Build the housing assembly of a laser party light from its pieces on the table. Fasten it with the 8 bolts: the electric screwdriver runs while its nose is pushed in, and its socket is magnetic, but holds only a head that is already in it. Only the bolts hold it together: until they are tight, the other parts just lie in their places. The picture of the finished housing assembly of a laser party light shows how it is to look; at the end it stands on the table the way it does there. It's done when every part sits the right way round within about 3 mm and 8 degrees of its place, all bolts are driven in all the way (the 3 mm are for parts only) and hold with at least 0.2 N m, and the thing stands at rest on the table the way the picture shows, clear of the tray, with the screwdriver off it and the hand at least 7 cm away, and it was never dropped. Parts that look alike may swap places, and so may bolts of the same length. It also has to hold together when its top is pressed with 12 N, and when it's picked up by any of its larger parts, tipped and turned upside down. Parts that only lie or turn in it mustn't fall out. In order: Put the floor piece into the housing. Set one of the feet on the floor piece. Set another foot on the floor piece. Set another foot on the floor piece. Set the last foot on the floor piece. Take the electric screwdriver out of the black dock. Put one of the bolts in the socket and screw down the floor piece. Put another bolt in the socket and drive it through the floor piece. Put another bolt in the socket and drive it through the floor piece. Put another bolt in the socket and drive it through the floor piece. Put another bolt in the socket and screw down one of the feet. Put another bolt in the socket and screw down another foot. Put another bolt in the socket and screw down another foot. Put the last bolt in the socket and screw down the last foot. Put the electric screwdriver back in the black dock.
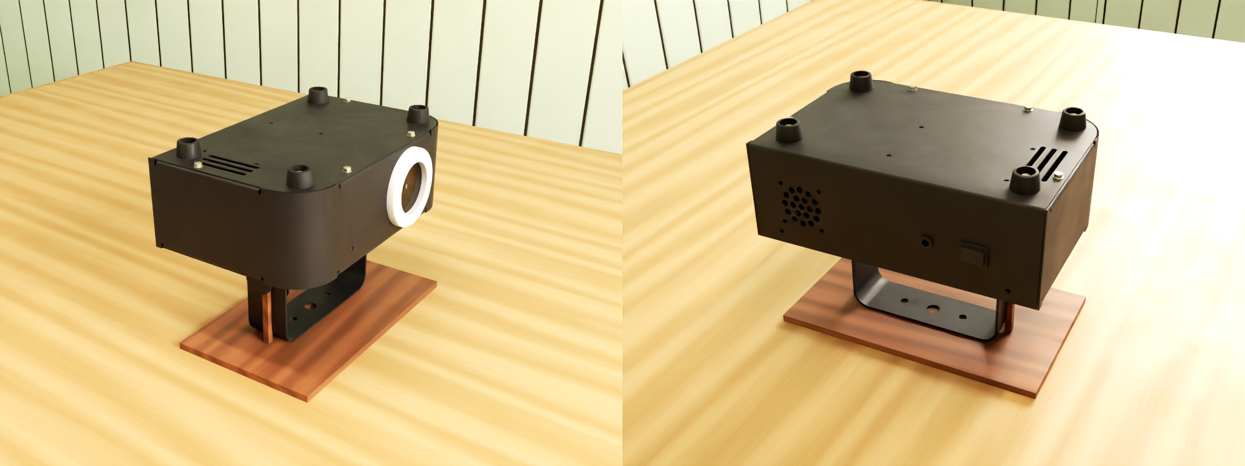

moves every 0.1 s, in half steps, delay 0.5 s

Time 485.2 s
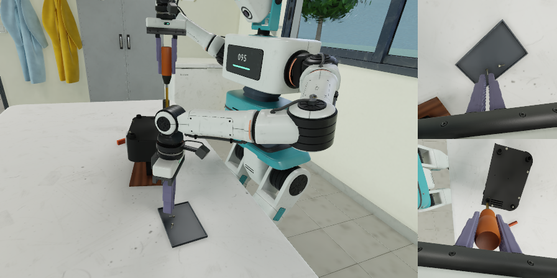C524 R464538475500600499403500478036e457488548 L480616385496600501483500401007e551538358

hold
hold
hold
hold
hold
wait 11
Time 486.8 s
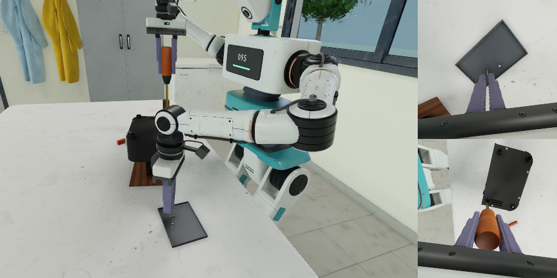C524 R464538475500600499403500478036e457488548 L480616385496600501483500401007e551538358

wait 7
R501500497 L500502500499494504500
R502504493 L499506498499486511500
R502510493 L499512496501476516500
R502512493 L499514496501470521500
R501510496500506500500 L499514498500472519500
R499508498500516500500e505494503 L499514498501480515500
R500504500500538500500 L497512499501488508500e509502497
